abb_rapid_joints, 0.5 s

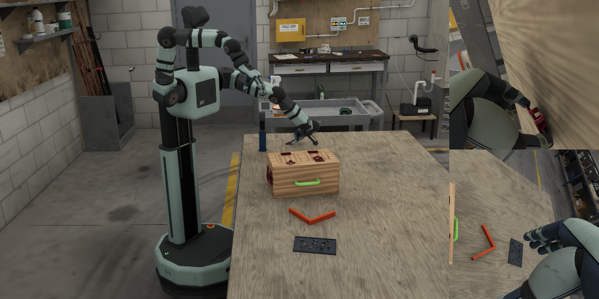R joints 162 15 37 96 44 -30 -13, 530 -140 473, 0 0 -100, 100 0 0, 81, tips 13 -10 103, 18 89 104, 3 89 105, -11 90 102. L joints 78 17 -21 50 38 -69 43, 313 515 17, -68 -30 -67, 39 -92 0, 24, tips 13 -14 104, 12 -64 105, 5 -37 58, -9 -34 52. Torso joints 755. Base. Camera 1617 -1600 892, -61 71 -34, 77 64 -5
T_ROB_R: MoveAbsJ [162.2,14.9,36.6,95.8,44.3,-29.7,-13.2], vmax, fine, tool0;
T_ROB_R: g_MoveTo 80.6;
T_ROB_R: Set_thumb [12.6,-10.3,103.3];
T_ROB_R: Set_index [17.7,89.0,104.3];
T_ROB_R: Set_middle [3.3,89.5,105.3];
T_ROB_R: Set_ring [-10.5,89.9,102.2];
T_ROB_L: MoveAbsJ [78.0,17.0,-20.6,49.6,38.0,-69.3,42.9], vmax, fine, tool0;
T_ROB_L: g_MoveTo 23.8;
T_ROB_L: Set_thumb [12.6,-13.9,104.4];
T_ROB_L: Set_index [12.5,-63.8,105.2];
T_ROB_L: Set_middle [5.2,-36.7,58.5];
T_ROB_L: Set_ring [-8.6,-34.1,51.7];
Set_torso [755.1];
Set_base [0.0,0.0,0.0];

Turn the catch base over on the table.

T_ROB_R: MoveAbsJ [162.2,15.0,36.6,95.8,44.3,-29.7,-13.2], vmax, fine, tool0;
T_ROB_R: Set_thumb [12.5,-10.2,103.3];
T_ROB_L: MoveAbsJ [84.0,18.1,-17.0,57.6,41.0,-61.3,44.2], vmax, fine, tool0;
T_ROB_L: g_MoveTo 9.1;
T_ROB_L: Set_thumb [12.7,-17.7,104.3];
T_ROB_L: Set_index [12.5,-60.1,104.5];
T_ROB_L: Set_middle [5.1,-36.7,58.5];
T_ROB_L: Set_ring [-8.7,-34.1,52.3];
Set_base [-0.1,0.1,0.0];
